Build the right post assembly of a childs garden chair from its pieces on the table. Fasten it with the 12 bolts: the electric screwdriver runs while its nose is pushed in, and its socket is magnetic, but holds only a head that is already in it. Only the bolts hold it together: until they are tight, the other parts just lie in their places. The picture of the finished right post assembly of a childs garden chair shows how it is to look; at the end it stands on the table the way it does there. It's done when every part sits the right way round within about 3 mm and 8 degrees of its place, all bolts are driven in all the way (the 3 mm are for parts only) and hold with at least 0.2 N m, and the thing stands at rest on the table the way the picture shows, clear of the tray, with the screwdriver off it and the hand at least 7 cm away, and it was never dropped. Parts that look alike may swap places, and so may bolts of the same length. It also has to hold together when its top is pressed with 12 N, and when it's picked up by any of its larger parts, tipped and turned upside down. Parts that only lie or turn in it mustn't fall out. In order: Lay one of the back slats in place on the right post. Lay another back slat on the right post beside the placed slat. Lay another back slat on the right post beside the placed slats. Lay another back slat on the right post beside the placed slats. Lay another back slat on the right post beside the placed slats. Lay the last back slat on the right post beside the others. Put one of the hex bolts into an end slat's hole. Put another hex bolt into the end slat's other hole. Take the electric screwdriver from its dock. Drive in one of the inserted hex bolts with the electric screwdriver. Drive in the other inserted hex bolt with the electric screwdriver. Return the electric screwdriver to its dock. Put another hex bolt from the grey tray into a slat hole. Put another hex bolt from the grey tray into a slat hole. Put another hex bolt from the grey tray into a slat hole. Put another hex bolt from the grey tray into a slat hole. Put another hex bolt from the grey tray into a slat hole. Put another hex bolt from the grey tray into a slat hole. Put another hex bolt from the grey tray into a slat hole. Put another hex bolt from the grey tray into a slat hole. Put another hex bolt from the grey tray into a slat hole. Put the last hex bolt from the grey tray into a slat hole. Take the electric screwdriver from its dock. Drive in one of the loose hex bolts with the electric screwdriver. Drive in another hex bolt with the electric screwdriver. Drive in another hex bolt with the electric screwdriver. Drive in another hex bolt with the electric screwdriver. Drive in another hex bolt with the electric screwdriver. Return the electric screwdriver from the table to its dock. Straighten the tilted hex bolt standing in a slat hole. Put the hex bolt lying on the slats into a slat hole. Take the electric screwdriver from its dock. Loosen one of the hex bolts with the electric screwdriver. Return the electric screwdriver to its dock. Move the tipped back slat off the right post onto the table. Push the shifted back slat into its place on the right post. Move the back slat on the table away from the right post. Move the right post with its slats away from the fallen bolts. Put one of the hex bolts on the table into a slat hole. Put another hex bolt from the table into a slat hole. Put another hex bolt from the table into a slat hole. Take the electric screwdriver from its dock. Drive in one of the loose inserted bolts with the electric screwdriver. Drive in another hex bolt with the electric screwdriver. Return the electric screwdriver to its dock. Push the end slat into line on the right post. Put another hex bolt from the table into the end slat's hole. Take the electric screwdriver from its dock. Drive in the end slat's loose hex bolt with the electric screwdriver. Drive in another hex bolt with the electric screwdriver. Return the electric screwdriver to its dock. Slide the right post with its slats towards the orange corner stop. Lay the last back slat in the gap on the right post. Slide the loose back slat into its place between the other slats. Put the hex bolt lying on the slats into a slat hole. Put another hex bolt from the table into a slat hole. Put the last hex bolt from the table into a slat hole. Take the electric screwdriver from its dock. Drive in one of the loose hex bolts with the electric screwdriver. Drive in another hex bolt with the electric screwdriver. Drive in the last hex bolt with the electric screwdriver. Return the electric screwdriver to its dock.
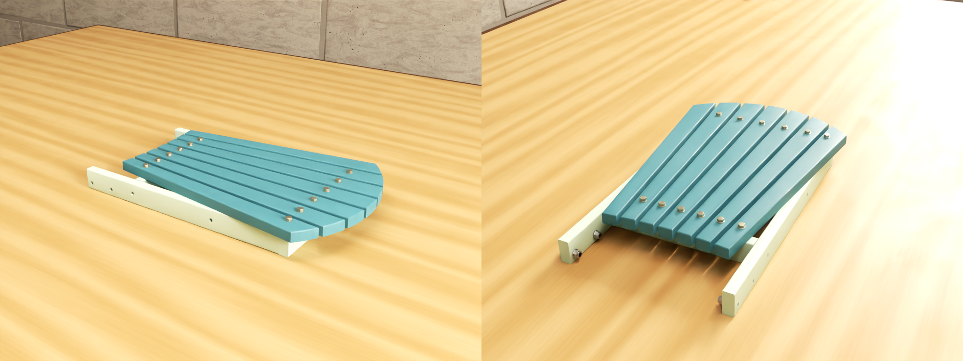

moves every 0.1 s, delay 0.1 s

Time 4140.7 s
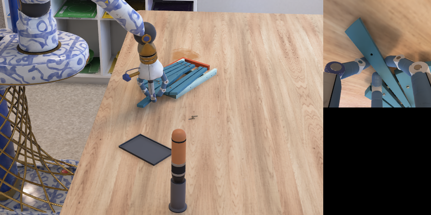C529 R494720670511598516503484599026t500480646i520512647m483509646e429602647

hold
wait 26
R500499501501501500500m503502499
R499500500503502500500
R499501499505502500500
R499502498506502500500
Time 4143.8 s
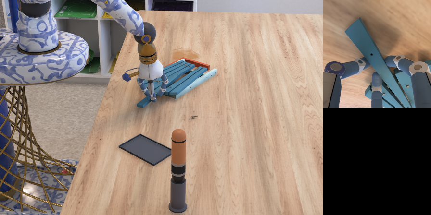C529 R494720670511598517504482598026t500480646i520512647m483509646e429603647

R500502498506502499500i493495497
R500502499
R499503500
hold
R500502500
